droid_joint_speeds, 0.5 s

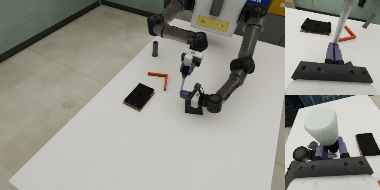R joints 86 10 -81 86 22 -81 76, 683 31 253, 91 -1 -41, -1 -100 0, 31. L joints 65 9 -45 34 120 -81 91, 689 43 93, -10 -97 -22, -99 10 0, 2. Torso joints 204. Base. Camera 1404 203 865, -58 -33 -74, -50 87 0

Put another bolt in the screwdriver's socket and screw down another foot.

[-0.01, 0.01, 0.00, 0.01, -0.01, 0.00, 0.00, 0.99, 0.00, 0.00, 0.00, 0.00, 0.00, 0.00, 0.00, 0.96, 0.000, 0.000, 0.000, 0.000]
